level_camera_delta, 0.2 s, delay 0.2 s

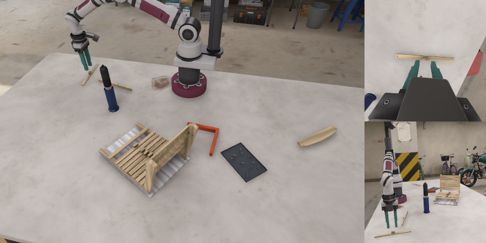R -482 711 1123, 0 100 0, 17 0 98, 30. Camera 765, 0 70 71, 100 1 0

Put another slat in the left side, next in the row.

R499530500500499500500
